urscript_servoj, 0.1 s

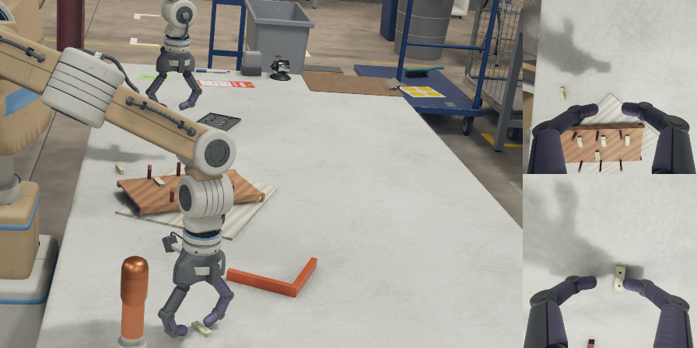R joints 96 53 -124 76 -61 9 80, 408 -475 7, 0 0 -100, 82 58 0, 34, tips 0 -26 131, 0 25 131. L joints 115 40 -116 112 -74 12 1, 373 289 131, 0 0 -100, 93 37 0, 30, tips 0 23 130, 0 -23 131. Torso joints 452. Base. Camera 319 -1655 739, 13 92 -36, 99 -11 9
servoj([1.6814, 0.9227, -2.1600, 1.3327, -1.0589, 0.1596, 1.3997]) # right
rq_move(186) # right
set_thumb([0.000, -0.026, 0.131]) # right
set_index([0.000, 0.025, 0.131]) # right
servoj([1.9986, 0.7016, -2.0206, 1.9555, -1.2880, 0.2052, 0.0223]) # left
rq_move(195) # left
set_thumb([0.000, 0.023, 0.130]) # left
set_index([0.000, -0.023, 0.131]) # left
set_torso([0.452])
set_base([0.000, 0.000, 0.0000])

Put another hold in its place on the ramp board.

servoj([1.6862, 0.9207, -2.1573, 1.3353, -1.0660, 0.1605, 1.4036]) # right
set_thumb([0.000, -0.025, 0.130]) # right
servoj([1.9985, 0.7017, -2.0206, 1.9563, -1.2877, 0.2042, 0.0228]) # left
set_index([0.000, -0.023, 0.130]) # left
set_base([0.000, 0.000, 0.0001])
